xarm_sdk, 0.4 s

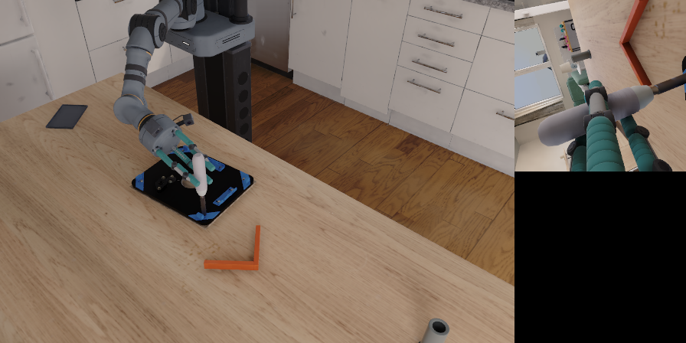R 572 660 916, -1 96 -26, 50 -22 -83, 45. Base. Camera 1112 1354 1651, -56 -53 -64, -68 73 0
arm.set_servo_cartesian([571.9, 660.3, 916.0, -107.5, -28.9, 9.2])
arm.set_gripper_position(296)
base.move(0.0, 0.0, 0.0)

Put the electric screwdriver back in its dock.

arm.set_servo_cartesian([561.7, 630.4, 947.9, -110.0, -28.5, 14.0])
arm.set_gripper_position(201)
base.move(0.0, -0.1, 0.0)
